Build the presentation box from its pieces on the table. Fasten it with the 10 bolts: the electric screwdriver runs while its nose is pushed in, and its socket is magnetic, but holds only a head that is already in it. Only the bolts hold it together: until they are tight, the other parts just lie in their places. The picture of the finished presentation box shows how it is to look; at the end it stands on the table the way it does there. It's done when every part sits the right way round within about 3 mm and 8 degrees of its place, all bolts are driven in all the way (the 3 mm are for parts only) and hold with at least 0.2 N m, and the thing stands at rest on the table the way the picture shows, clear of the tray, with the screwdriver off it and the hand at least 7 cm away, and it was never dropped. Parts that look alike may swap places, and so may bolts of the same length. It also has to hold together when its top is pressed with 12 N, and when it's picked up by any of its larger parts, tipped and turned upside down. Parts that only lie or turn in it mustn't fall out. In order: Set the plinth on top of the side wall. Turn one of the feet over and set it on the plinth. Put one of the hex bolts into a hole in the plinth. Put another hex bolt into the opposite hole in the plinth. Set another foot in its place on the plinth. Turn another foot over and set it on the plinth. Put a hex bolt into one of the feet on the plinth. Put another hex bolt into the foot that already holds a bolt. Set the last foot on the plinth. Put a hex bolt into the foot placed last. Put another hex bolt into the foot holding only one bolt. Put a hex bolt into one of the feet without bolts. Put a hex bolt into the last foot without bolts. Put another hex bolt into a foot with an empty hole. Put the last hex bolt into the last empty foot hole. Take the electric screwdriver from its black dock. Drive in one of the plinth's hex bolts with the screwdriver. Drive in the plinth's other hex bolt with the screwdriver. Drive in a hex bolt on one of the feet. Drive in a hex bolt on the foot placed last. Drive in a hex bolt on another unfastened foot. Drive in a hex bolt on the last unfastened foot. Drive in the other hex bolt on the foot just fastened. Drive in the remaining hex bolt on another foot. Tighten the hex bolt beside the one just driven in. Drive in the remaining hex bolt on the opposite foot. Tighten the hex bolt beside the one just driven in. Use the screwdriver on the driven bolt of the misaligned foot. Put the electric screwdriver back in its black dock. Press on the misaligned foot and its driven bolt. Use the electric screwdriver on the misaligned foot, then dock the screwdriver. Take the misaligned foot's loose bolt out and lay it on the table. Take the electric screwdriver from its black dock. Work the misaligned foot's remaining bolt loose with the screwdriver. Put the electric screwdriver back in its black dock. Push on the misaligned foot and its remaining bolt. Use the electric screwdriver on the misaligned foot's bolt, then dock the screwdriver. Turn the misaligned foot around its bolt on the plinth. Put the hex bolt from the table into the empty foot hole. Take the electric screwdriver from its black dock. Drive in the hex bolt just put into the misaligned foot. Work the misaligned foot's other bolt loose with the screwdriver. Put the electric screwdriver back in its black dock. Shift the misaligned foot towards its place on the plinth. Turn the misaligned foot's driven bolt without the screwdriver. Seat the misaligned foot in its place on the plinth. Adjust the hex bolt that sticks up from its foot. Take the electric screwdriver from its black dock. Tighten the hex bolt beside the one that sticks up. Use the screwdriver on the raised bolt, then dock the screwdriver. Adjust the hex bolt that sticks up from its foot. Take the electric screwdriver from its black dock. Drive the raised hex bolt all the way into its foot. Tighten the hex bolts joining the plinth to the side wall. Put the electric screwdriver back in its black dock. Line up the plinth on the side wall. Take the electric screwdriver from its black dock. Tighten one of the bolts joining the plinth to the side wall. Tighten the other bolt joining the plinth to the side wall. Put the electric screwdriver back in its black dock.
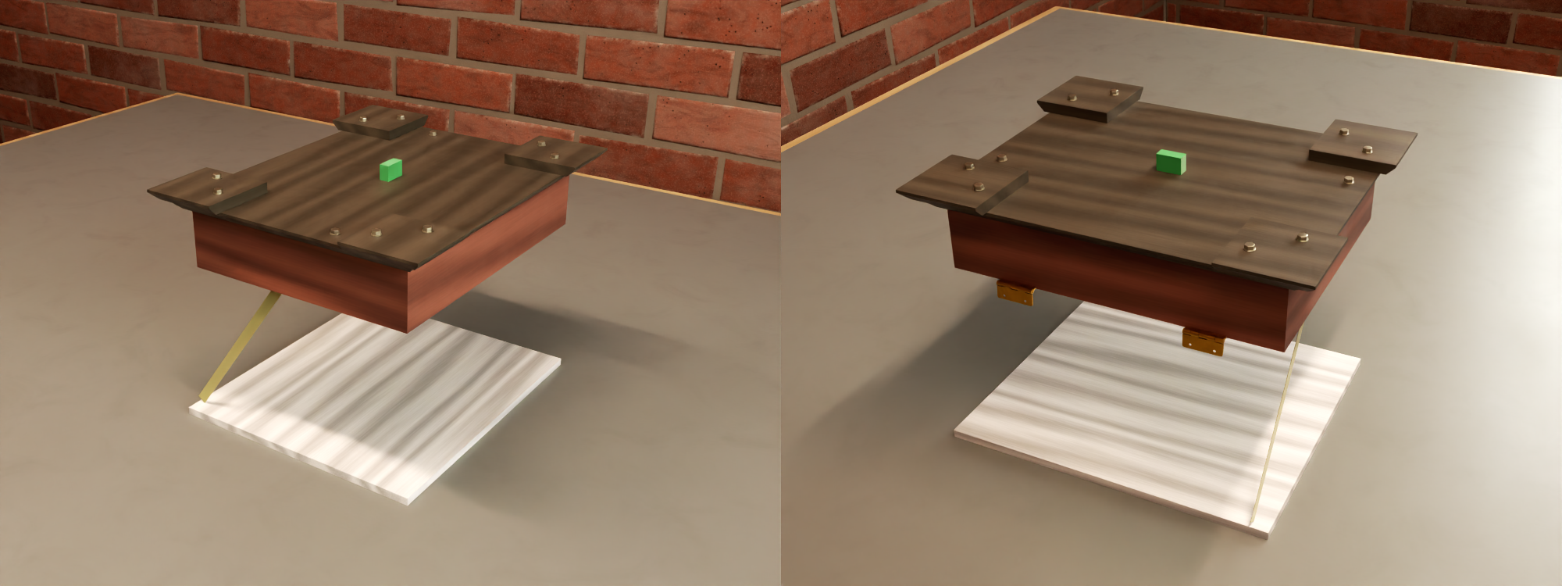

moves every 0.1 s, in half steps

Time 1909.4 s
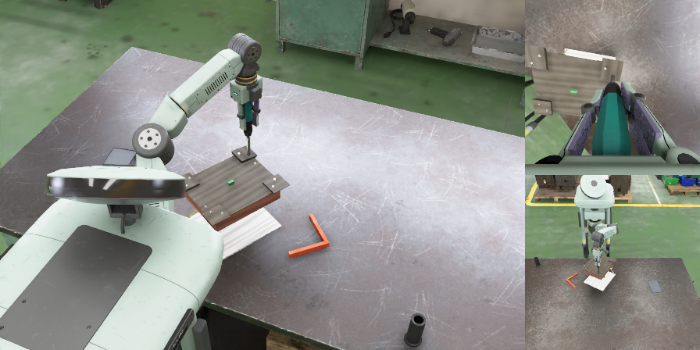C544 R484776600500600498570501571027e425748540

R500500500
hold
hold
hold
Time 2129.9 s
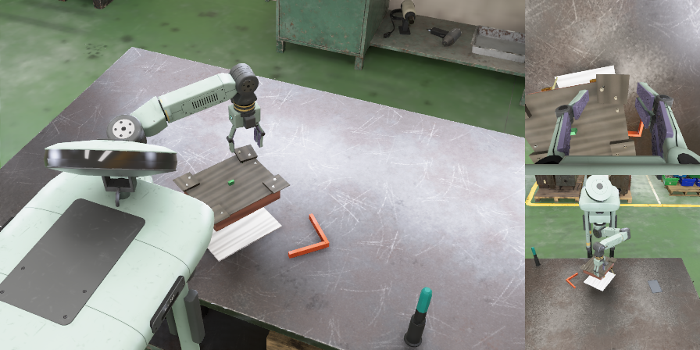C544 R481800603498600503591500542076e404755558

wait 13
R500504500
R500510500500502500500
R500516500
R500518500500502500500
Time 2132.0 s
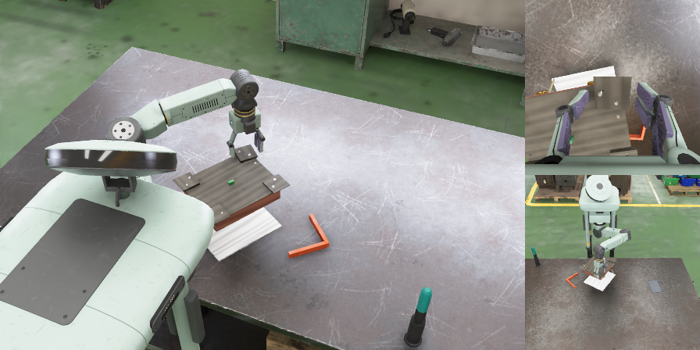C544 R481805603498600503591500541076e403758559

hold
R498504500
R498502500500502500469
hold
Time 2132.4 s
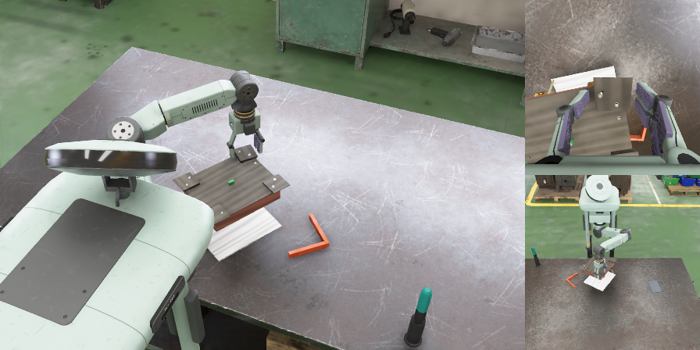C544 R481806603498600503592500540071e403758559

hold
hold
hold
hold
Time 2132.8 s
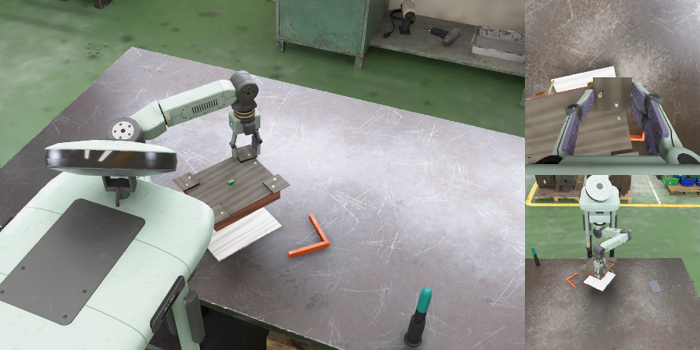C544 R481806603498600503592500540059e403758559

hold
hold
hold
hold
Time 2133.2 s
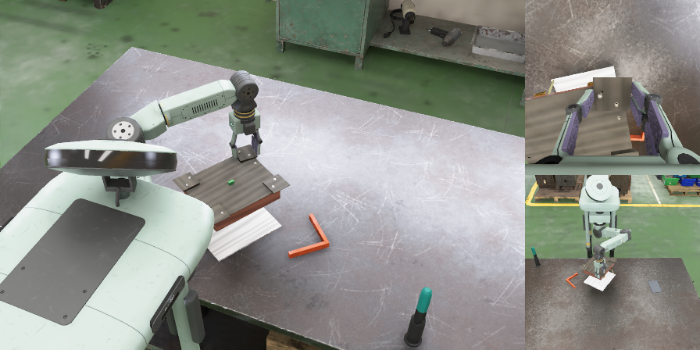C544 R481806603498600503592500540058e403758559

hold
hold
hold
hold
hold
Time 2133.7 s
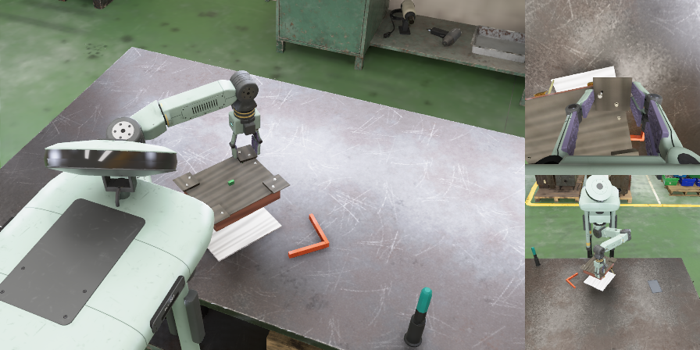C544 R481806603498600503592500540058e403758559

hold
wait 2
R500498500498500500500
R500498502498500502500
R500500502498500502500
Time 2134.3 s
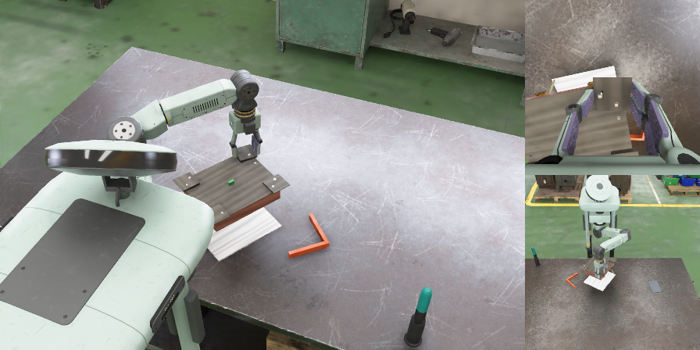C544 R481806603498600502592501540058e403758559

R502500500498500502500
hold
R502500500498500502500
R500498500498500502500
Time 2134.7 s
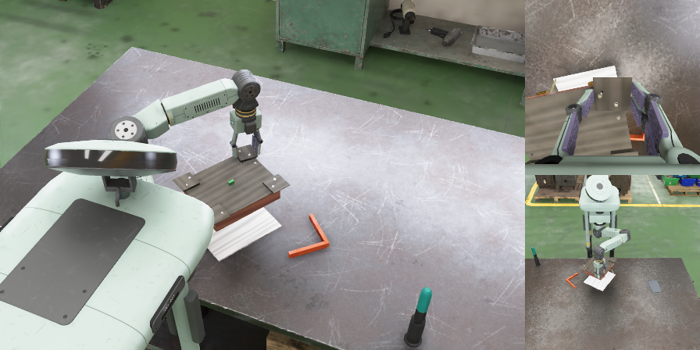C544 R481806603496600501591503540058e404758560

R500498500498500502500
R500500500498500502500
R500500500498500502500
R500500500498500502500
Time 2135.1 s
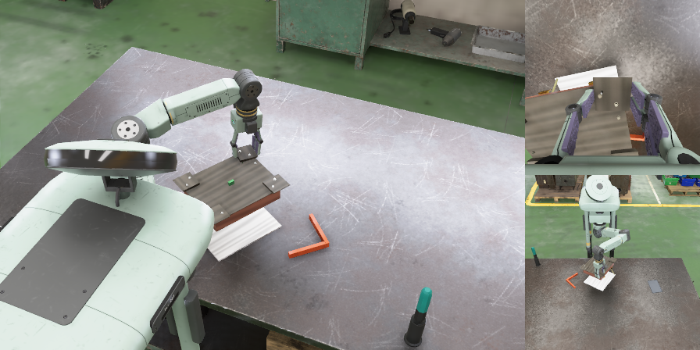C544 R481806603495600500591505540058e406758560

hold
hold
hold
hold
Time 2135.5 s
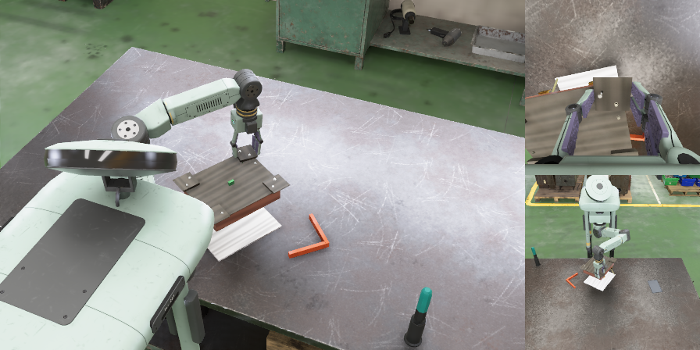C544 R481806603495600500591505540058e406758560

hold
hold
hold
hold
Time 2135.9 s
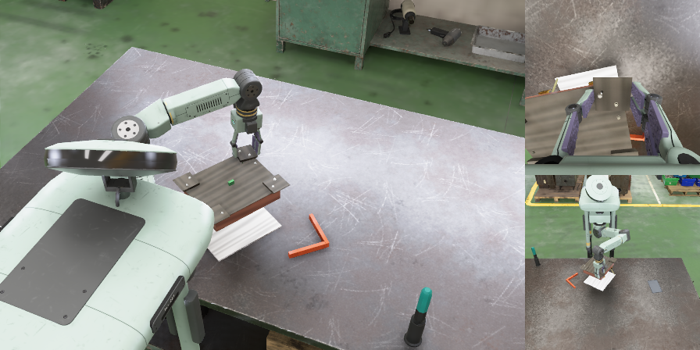C544 R481806603495600500591505540058e406758560

hold
R500500500498498502500
R500500500498496502500
R500500500498494502500
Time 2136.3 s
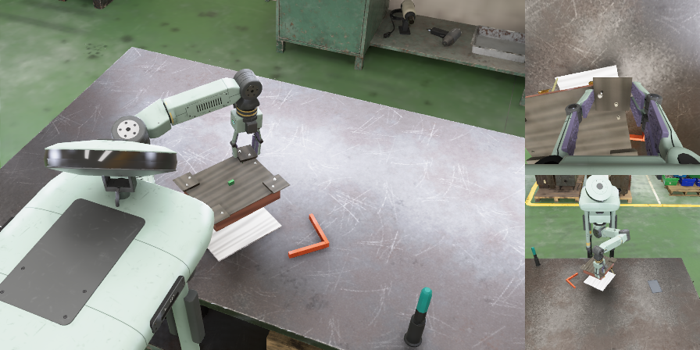C544 R481806603494600500591505541058e406758560

R500500500498494502500
R500500500498492502500
R500500500500492502500
R500500500500492502500
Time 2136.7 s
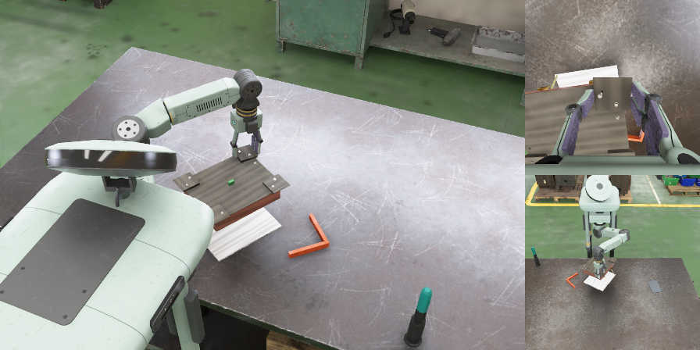C544 R481806603494600499589505546058e406757560

R500500500500492500500
R500500500500494500500
R500500500498494500500
R500500500498494500500
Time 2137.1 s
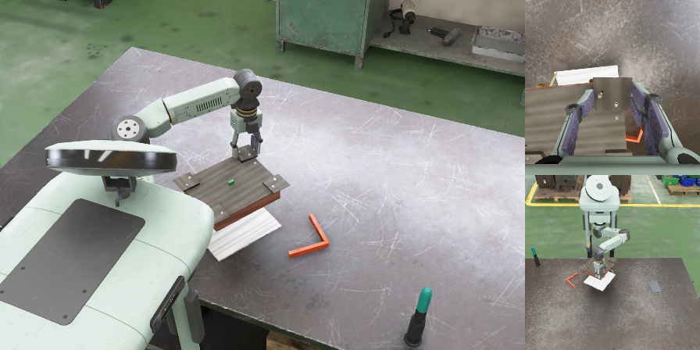C544 R481806603494600499587505550058e406757560

R500500500500492500500
R500500500500492500500
R500500500500492500500
R500500500500494500500
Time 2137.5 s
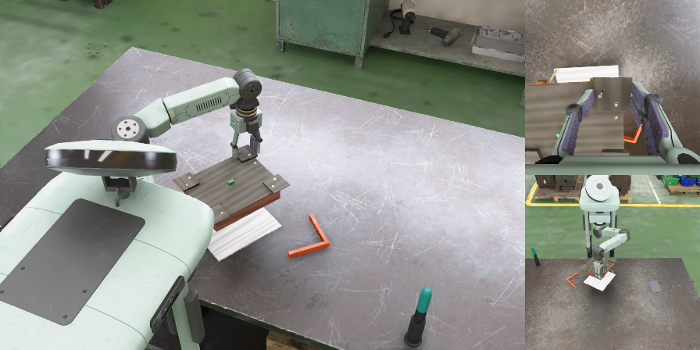C544 R481806603494600499584506554058e406757560

R500500500500494500500
R500500500500494500500
R500500498500492500500
hold
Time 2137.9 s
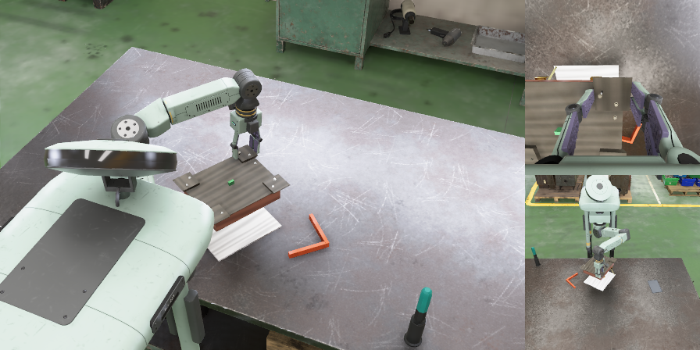C544 R481806602494600499581506558058e406756559

R500498500500496500500
hold
hold
hold
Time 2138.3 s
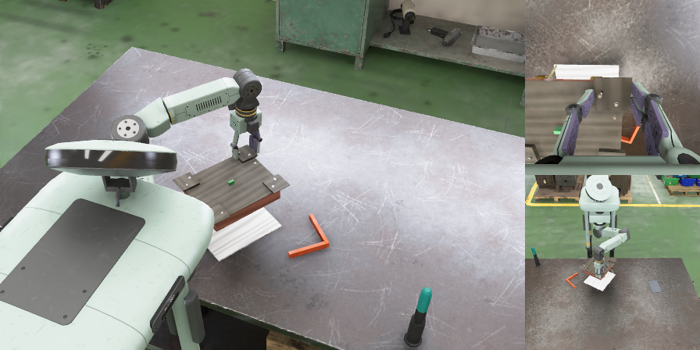C544 R481806602494600498581506559058e406756559

hold
hold
hold
hold
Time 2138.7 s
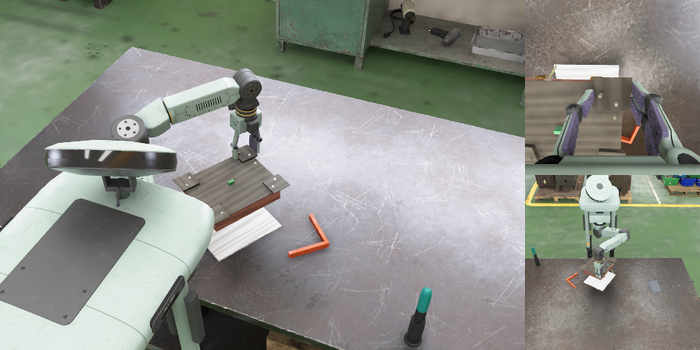C544 R481806602494600498581506559058e406756559

hold
hold
hold
hold
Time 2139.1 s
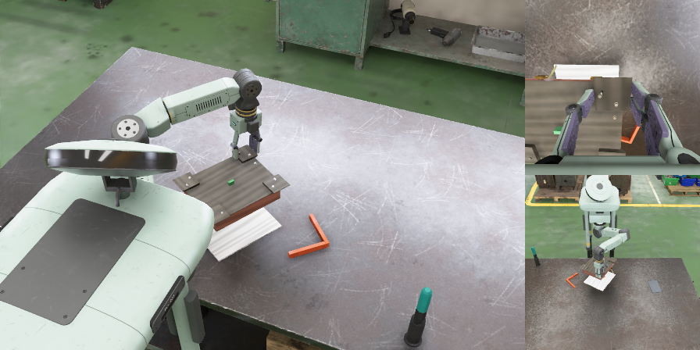C544 R481806602494600498581506559058e406756559

hold
hold
hold
hold
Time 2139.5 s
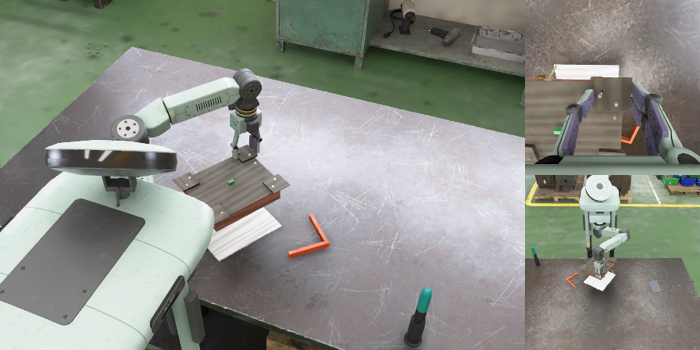C544 R481806602494600498581506559058e406756559

hold
hold
hold
hold
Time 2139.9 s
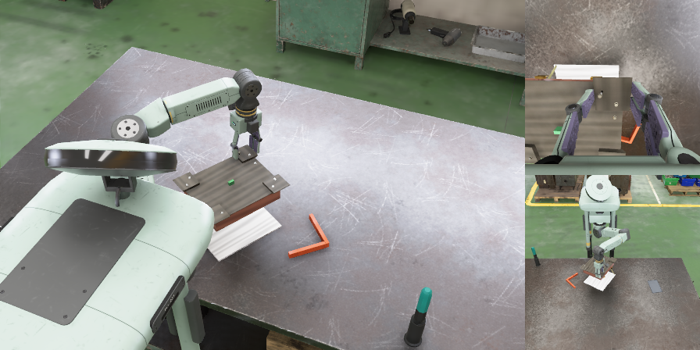C544 R481806602494600498581506559058e406756559

hold
hold
hold
hold
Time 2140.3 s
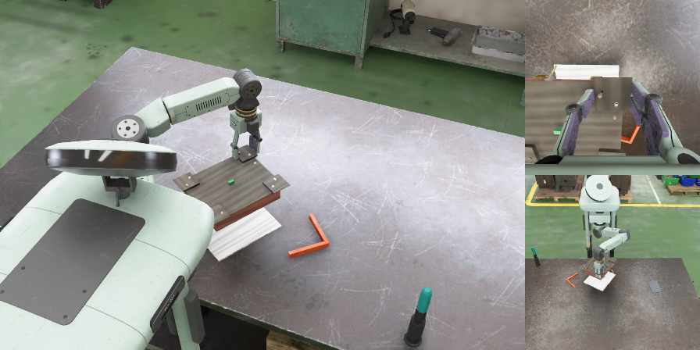C544 R481806602494600498581506559058e406756559

hold
hold
hold
hold
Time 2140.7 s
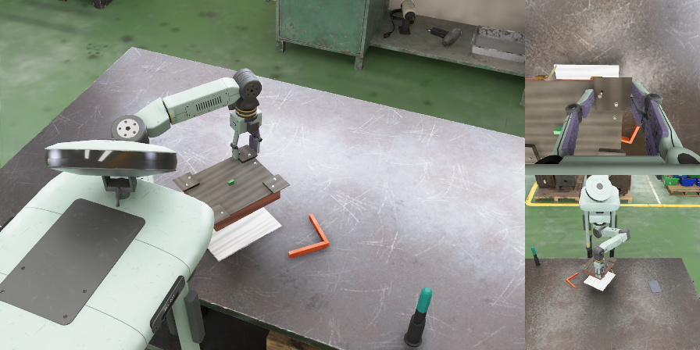C544 R481806602494600498581506559058e406756559

hold
hold
hold
hold
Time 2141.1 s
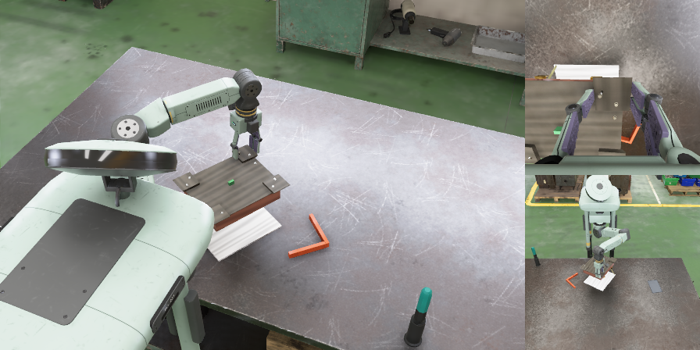C544 R481806602494600498581506559058e406756559

hold
hold
hold
hold
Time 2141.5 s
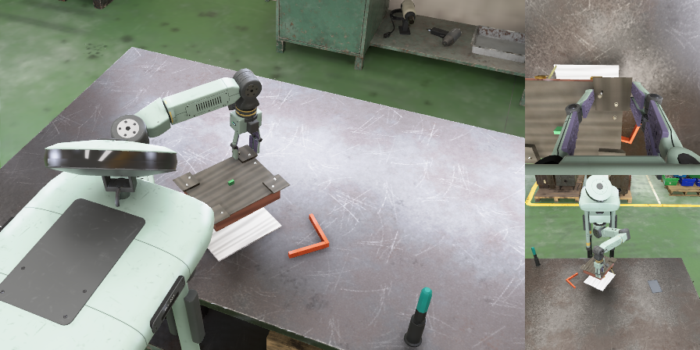C544 R481806602494600498581506559058e406756559

hold
hold
hold
hold
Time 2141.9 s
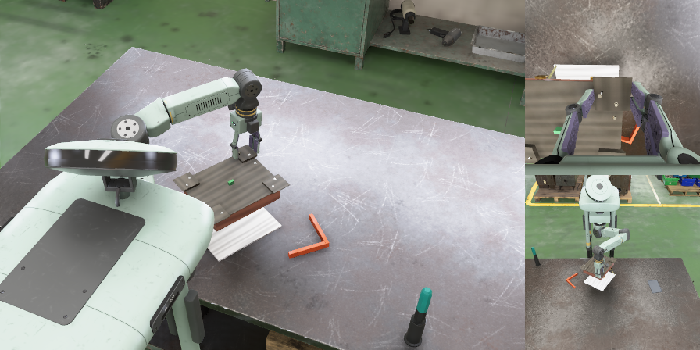C544 R481806602494600498581506559058e406756559

hold
hold
hold
hold
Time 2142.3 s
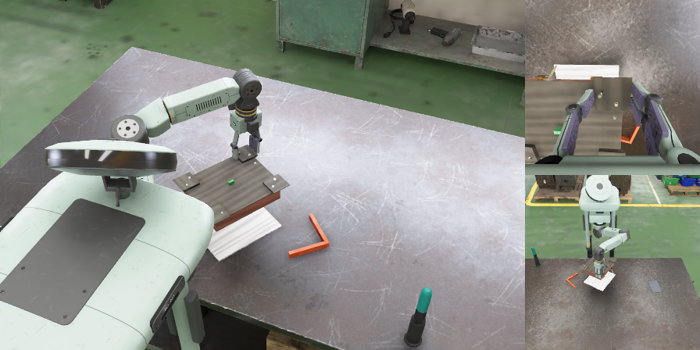C544 R481806602494600498581506559058e406756559

hold
hold
hold
hold
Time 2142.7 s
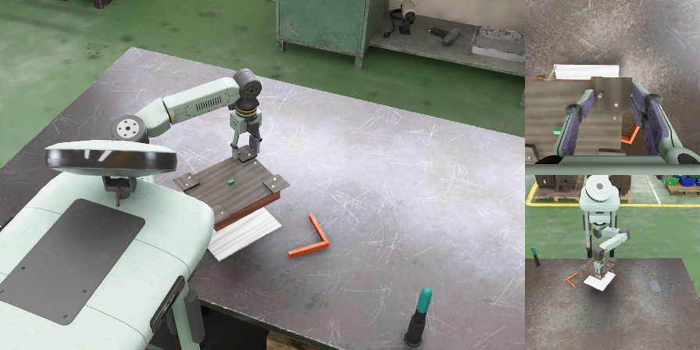C544 R481806602494600498581506559058e406756559

hold
hold
hold
hold
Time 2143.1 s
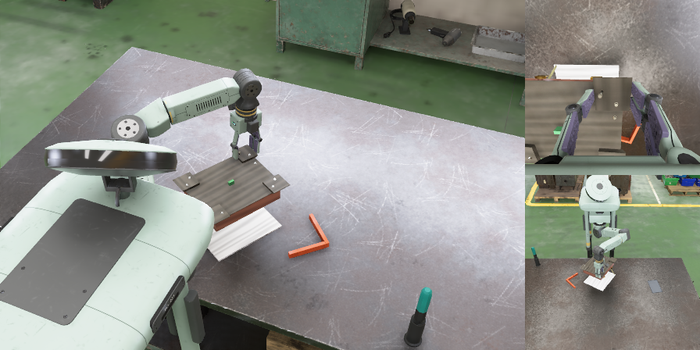C544 R481806602494600498581506559058e406756559

hold
hold
hold
hold
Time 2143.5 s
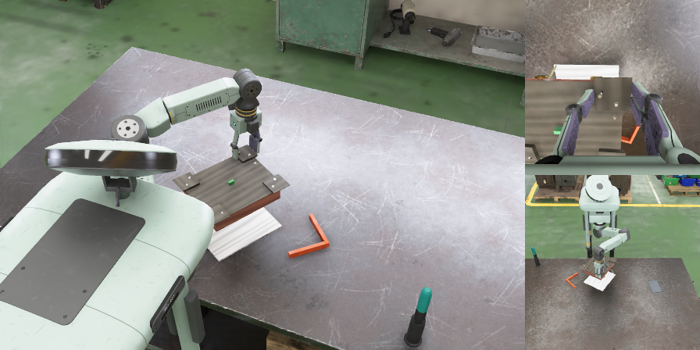C544 R481806602494600498581506559058e406756559

hold
hold
hold
hold
